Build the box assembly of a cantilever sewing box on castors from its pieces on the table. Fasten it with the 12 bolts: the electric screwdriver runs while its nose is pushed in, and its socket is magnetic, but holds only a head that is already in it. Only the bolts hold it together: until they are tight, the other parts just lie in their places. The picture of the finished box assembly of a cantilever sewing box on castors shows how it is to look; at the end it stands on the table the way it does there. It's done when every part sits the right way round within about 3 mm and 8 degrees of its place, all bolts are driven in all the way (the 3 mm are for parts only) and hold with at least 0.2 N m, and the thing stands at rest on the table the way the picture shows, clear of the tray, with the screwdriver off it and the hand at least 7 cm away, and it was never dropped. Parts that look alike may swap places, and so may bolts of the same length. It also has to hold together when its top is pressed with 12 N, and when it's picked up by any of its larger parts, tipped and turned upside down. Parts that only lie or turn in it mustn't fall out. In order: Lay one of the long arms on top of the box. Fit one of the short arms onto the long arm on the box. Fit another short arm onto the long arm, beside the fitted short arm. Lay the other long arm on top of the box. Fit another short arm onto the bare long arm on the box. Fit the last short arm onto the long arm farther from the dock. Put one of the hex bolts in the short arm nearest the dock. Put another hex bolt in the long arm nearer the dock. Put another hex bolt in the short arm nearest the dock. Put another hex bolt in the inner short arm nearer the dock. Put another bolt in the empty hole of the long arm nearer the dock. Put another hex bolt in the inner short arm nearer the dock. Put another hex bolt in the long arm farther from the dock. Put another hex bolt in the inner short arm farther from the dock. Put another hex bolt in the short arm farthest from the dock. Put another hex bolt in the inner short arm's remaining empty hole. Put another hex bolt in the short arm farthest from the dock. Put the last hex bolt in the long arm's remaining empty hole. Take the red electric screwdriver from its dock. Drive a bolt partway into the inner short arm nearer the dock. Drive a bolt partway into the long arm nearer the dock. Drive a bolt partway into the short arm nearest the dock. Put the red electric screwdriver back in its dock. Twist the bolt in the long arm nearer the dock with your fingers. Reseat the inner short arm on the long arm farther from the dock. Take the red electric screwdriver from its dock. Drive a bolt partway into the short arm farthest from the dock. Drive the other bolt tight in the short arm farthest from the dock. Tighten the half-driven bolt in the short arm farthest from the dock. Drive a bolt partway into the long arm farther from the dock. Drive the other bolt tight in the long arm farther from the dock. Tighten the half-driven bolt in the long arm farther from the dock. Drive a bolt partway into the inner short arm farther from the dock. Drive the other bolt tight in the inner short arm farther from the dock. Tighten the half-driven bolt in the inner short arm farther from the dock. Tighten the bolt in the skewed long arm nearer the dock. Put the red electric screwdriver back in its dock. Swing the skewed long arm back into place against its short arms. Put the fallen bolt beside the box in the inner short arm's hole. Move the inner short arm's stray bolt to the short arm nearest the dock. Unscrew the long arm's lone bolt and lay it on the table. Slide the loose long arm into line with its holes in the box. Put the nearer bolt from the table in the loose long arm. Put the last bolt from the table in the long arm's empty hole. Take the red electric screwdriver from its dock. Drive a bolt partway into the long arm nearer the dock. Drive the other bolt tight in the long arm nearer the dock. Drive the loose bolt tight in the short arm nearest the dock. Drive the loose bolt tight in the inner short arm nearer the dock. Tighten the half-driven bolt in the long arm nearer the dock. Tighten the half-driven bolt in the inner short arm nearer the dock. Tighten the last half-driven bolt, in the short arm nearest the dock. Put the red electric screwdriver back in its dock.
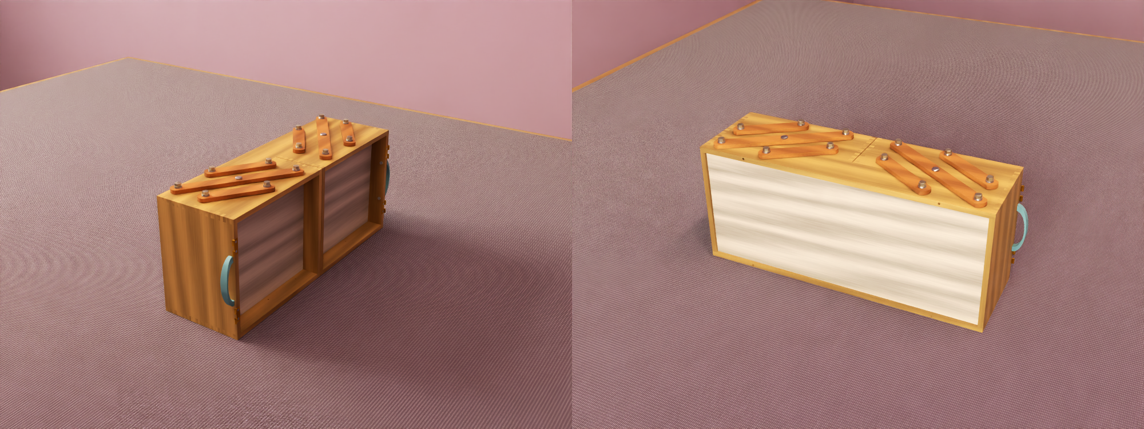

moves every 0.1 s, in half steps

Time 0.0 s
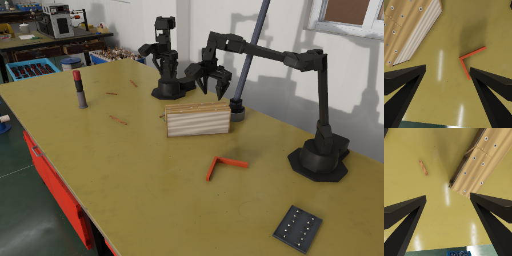C530 R472604536500600502567502426066 L519604479502600500567499425066

R500484500496500500500 L500482500502500505500
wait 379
R500486500494500499462
R492488503494504499500
R482490507494510499500
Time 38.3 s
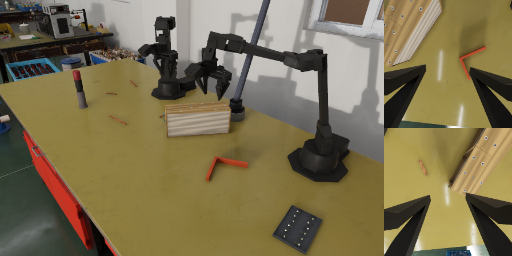C530 R471605536500600502567502426048 L519604479502600500567499425066

R464502512493522501500
R445512515493536501500
R425532515492550503500
R410552515495560502500
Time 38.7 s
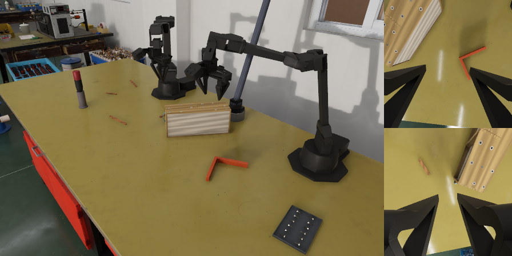C530 R464610538499600502551502414028 L519604479502600500567499425066

R399568514495568502500
R392578516497572503500
R389582518496574505500
R388586520496574505500
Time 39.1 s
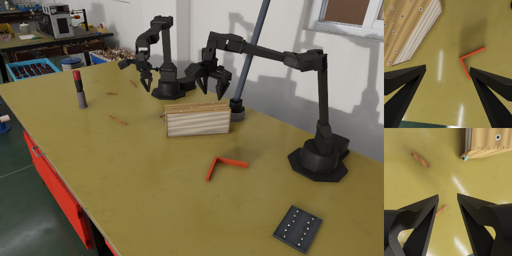C530 R448624540499600502514502401028 L519604479502600500567499425066

R388590520497574503500
R387592518497574503500
R388588516497572503500
R391586515497572503500
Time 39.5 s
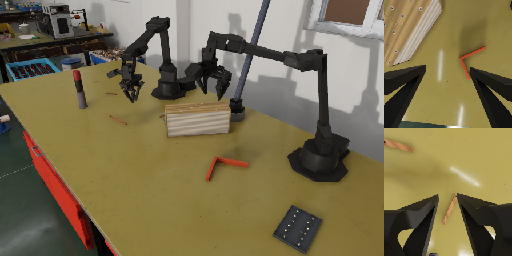C530 R430639543498600502474501404028 L519604479502600500567499425066

R400584512498564504500
R412584511498556504500
R431574508498544504500
R448564508497534501500
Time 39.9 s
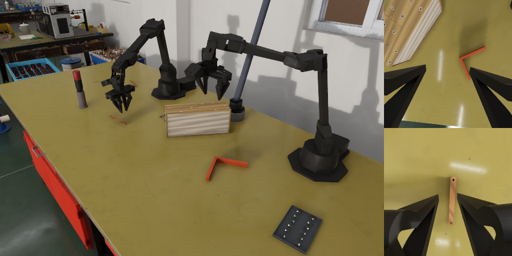C530 R417653545497600503446501416028 L519604479502600500567499425066

R467546505497522501500
R481532503
R491516500
hold
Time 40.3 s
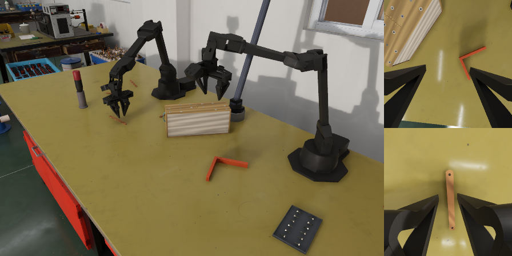C530 R415659545498600502441501419028 L519604479502600500567499425066

hold
hold
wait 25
R495494498
R497496492497502501500
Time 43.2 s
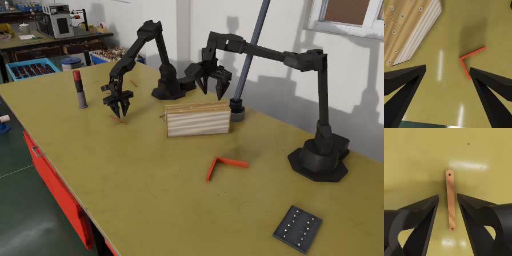C530 R415659545498600503441501419028 L519604479502600500567499425066

R500498485495500502500
R503506479
R506512476
R510518478496500500500
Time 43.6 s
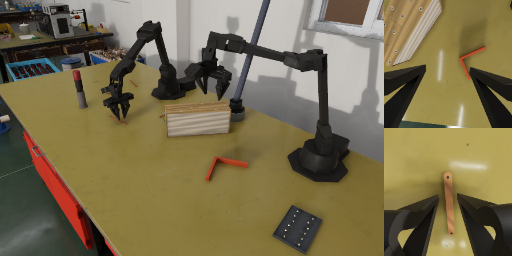C530 R415662544497600502441500420028 L519604479502600500567499425066

R511520481498500499500
R508516486
R505508489
R502500490
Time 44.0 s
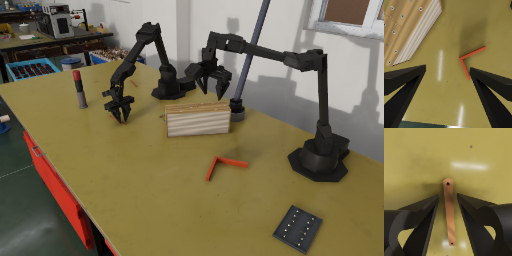C530 R416666543498600502440501420028 L519604479502600500567499425066

hold
R503494493
R503494493497498501481
hold
hold
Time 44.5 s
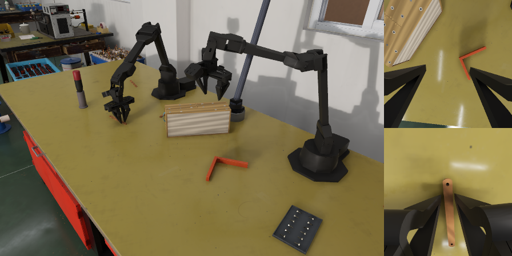C530 R416666543498600502440501420015 L519604479502600500567499425066

hold
hold
hold
R503494493497498501496
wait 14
R501488492 L502484501502502505460
R499476488495500502500 L501486503506506505500
R500458485493498501500 L500488504515512505500
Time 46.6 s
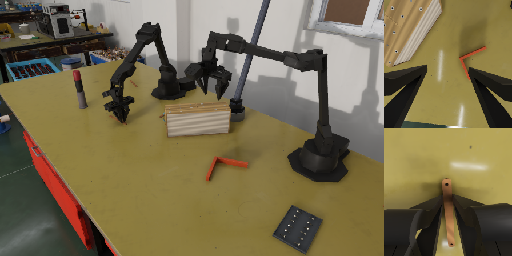C530 R416666543498600502440501420012 L519604479502600501566499425057

R504438482489494500500 L496492509527520503500
R512416479483486494500 L495494511538528504500
R524398476477476488500 L490496517552536506500
R542392475472466479500 L488500527564540509500
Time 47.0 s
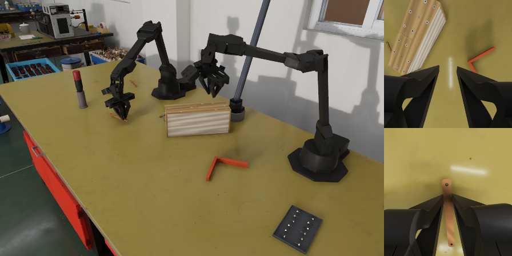C530 R419660542503600499446501416012 L518605482503598518553514417026

R562390475466458469500 L485498535573540513500
R578390471457450463500 L485494539579536520500
R591390468448444459500 L485486544582530528500
R602392469442442459500 L484482545584520533500
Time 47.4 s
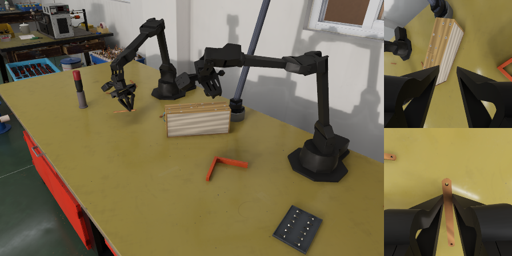C530 R431646539525596486472493404012 L516606488504584555531551420026

R608394469436444461500 L482478549583508539500
R613396467431448463500 L482474551582496543500
R614398465425452467500 L480468555577482548500
R619398463421456471500 L477462556572470550500
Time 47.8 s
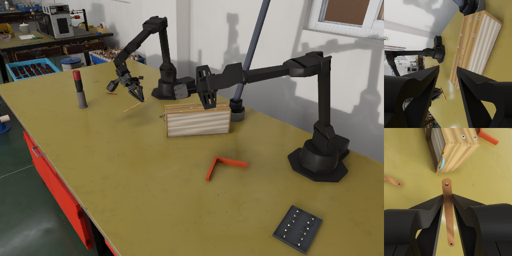C530 R448634534552579468498463407012 L513607496492551585515585450026

R623398465415462475500 L476460555564456548500
R625400466411468478500 L473464551553446543500
R622400467408476481500 L469468554544442535500
R623402465408484485500 L467472553532446527500
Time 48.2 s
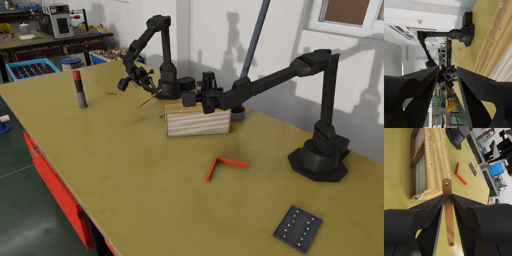C530 R467621529569552450509425434012 L507605504461518590501598481026

R624402463406492489500 L470472548524454520500
R623406461410500491500 L474466539515464515500
R616416460420506493500 L481454529511478514500
R602426458433510494500 L487448518508488512500
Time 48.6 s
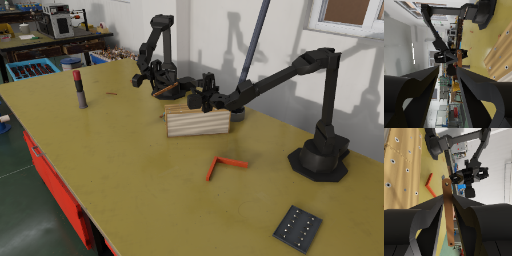C530 R485610522573521435508403478012 L502605511441507581498599490026

R584438459450512495500 L495450511
R565450463462510496500 L498454505
R544468469477508497500 L500456504501500512500
R528474475
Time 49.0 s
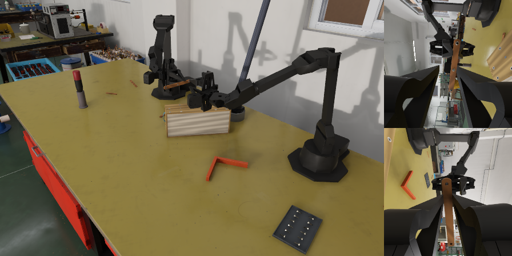C530 R497604517569505428506400500012 L501604511439506579498600491026

hold
hold
R504478491
hold
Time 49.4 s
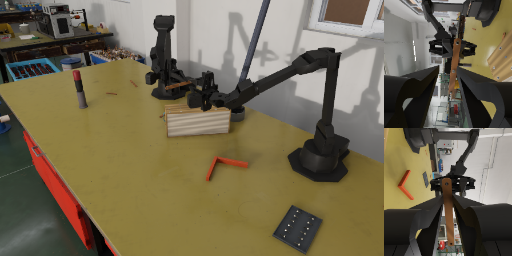C530 R499604515568503427506400501012 L501604511439506579498600491026

hold
R504478495
hold
hold
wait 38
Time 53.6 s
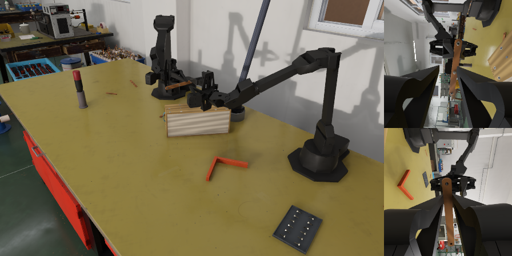C530 R499604515568503427506400501012 L501604511439506579497600491026

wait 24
L502464505
L499470508
L494478513502504510500
L486488518503506508500
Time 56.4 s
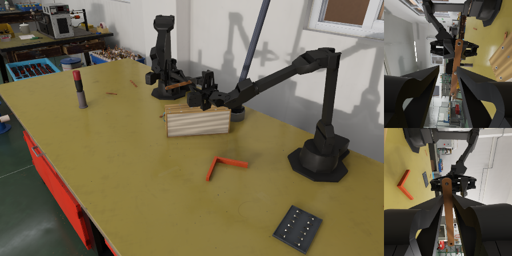C530 R499604515568503427506400501012 L501603512439505579496599491026

L476498524503508508500
L472500529503508508500
L471494531505508509500
L475488531
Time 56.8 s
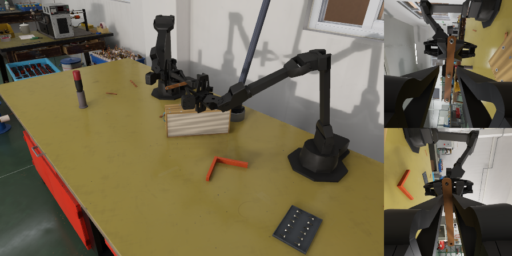C530 R499604515568503427506400501012 L497607515443504582495600492026

L479484528503506508500
L486480522
L491476516
L495476511
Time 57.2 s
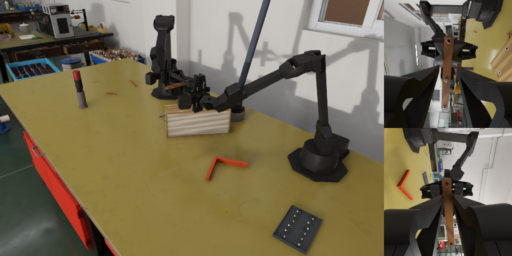C530 R499604515568503427506400501012 L495608517444503583494600492026

hold
hold
L497476507501500507483
hold
hold
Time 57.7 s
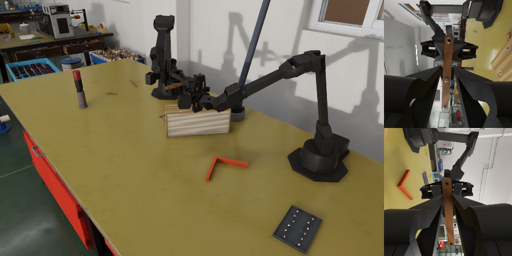C530 R499604515568503427506400501012 L495608518444503583494600492016

L499476506
hold
hold
L499478506502502505496
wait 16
R503478497494500499515
R503478497494500499514 L500476504501500507500
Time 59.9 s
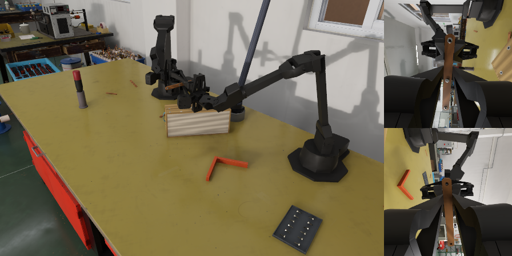C530 R499604515568503427506400501015 L494607518444503583494600492012

R499478502 L504474502
R493478510 L506472496501502507500
R483482523497496501500 L511476494499506506500
R471490540502492505500 L519482491496514505500
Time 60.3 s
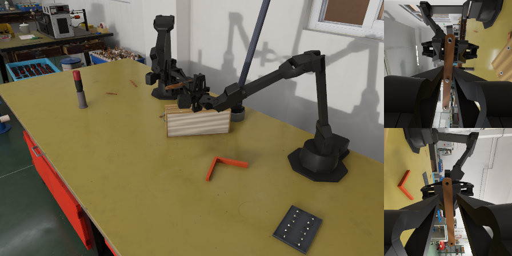C530 R499604515569503427506400501026 L495607518444503583493599492012

R459500554509488510500 L525490489488524503500
R452516568519480517500 L530496492481538504500
R453532580528472526505 L534502498471550507500
R453546586538466537500 L540510505463560505500
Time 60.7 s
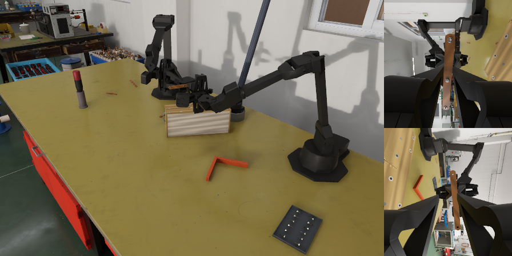C530 R492609525575517436513401490031 L500610517460511591492598484012

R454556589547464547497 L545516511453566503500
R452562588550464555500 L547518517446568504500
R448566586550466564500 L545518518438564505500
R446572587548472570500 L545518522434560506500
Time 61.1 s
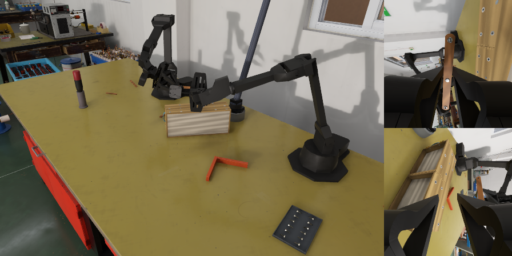C530 R486622539577552463541415466028 L507615519494537593484591462012

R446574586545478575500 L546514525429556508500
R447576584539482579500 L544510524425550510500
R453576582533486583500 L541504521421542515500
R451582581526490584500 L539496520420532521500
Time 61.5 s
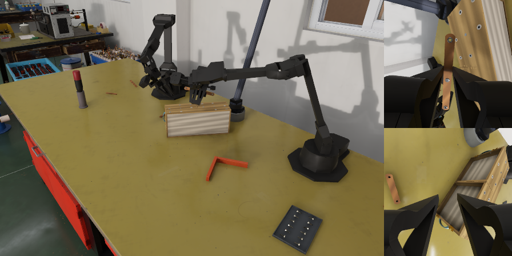C530 R477637553550586489573451452028 L515620522517571569468570436012

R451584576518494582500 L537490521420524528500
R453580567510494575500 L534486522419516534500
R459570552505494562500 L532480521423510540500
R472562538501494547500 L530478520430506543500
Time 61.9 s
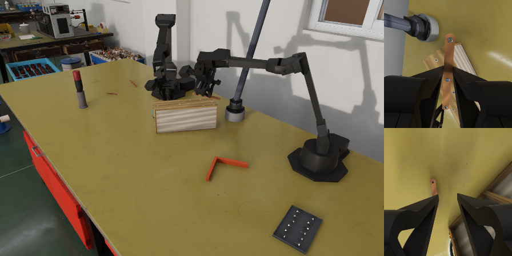C530 R470651565511599500586490450028 L521625524514595528454531416012

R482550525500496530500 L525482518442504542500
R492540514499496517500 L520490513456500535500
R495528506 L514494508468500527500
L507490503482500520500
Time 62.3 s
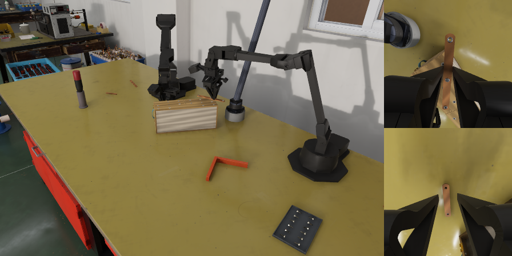C530 R467659569498600501588502452028 L525628527498600498451497413012

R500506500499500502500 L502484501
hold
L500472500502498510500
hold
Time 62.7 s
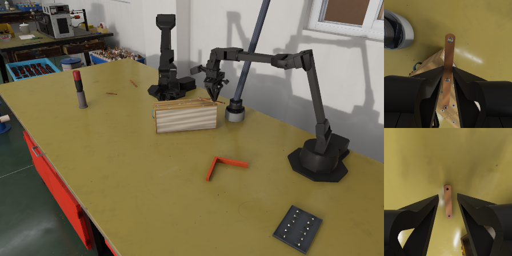C530 R467660569498600501587503451028 L525629527494600493451491413012

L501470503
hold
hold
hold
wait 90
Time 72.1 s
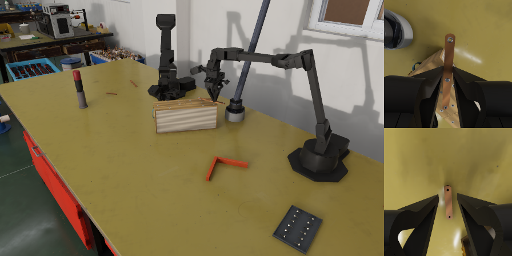C530 R467660569497600501587503452028 L525629527494600493451490413012

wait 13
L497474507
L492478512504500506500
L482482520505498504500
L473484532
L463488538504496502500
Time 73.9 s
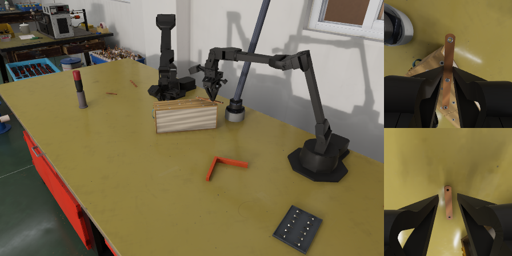C530 R467660569497600501587503452028 L522629529494600493452491413012

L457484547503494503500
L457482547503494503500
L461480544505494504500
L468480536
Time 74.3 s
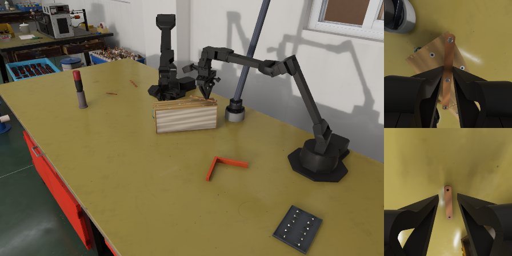C530 R467660569497600501587503452028 L516630535494600493455491411012

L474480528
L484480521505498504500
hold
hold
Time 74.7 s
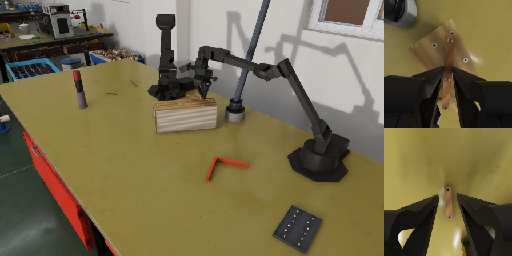C530 R467660569497600501587503452028 L513630537494600493456491411012

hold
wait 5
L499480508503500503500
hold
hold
